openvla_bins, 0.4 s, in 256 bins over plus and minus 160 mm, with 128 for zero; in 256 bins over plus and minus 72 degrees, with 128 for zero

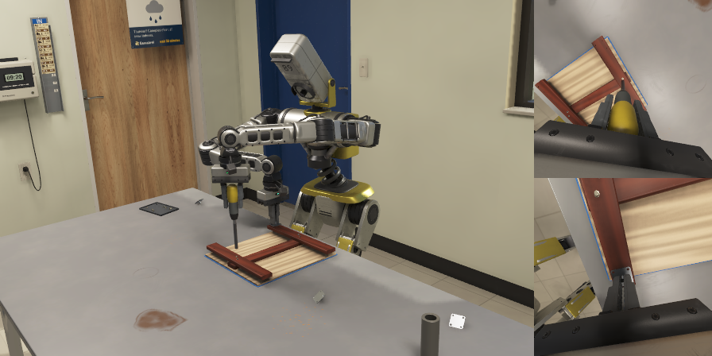R 27 153 1994, 5 95 29, -79 22 -57, 6. L -103 79 1685, 5 96 27, -99 1 13, 34. Base. Camera 1529, -5 -96 -29

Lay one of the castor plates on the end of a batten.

128 131 129 128 128 128 0 128 128 128 128 128 128 57 128 128 128
